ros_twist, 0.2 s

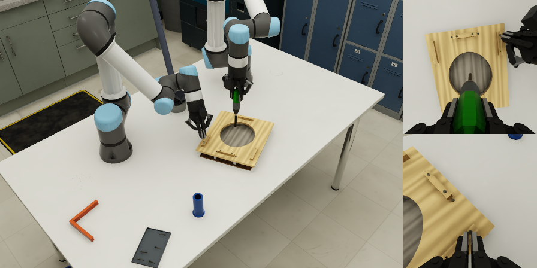R 331 -130 101, 47 -19 -86, -37 -93 0, 3. L 410 1 277, 1 -2 -100, -97 -25 -1, 30. Camera 1286 -1002 1202, -56 51 -65, 69 72 -3

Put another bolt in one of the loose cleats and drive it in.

right_twist: {linear: {x: -0.019, y: 0.049, z: 0.014}, angular: {x: -0.12, y: -0.47, z: 0.28}}
right_gripper: {position: 0.007}
left_twist: {linear: {x: 0.000, y: -0.001, z: 0.000}, angular: {x: 0.00, y: 0.00, z: 0.00}}
left_gripper: {position: 0.018}
